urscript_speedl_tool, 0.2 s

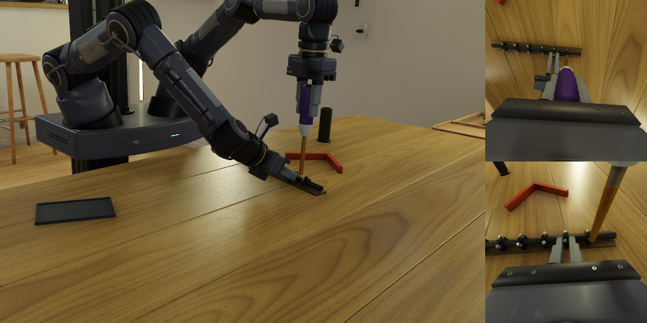R 134 374 1094, 68 53 51, 60 0 -80, 11. L 158 201 1057, -1 100 0, 60 1 -80, 31. Base. Camera 397, 1 30 95, 100 -5 0

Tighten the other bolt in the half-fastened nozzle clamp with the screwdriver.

speedl(in_tool([0.000, 0.000, 0.000, 0.00, 0.00, 0.00]), a=5) # right
rq_move(236) # right
speedl(in_tool([0.000, 0.000, 0.000, 0.00, 0.00, 0.00]), a=5) # left
rq_move(255) # left
set_base([0.000, 0.000, 0.00])
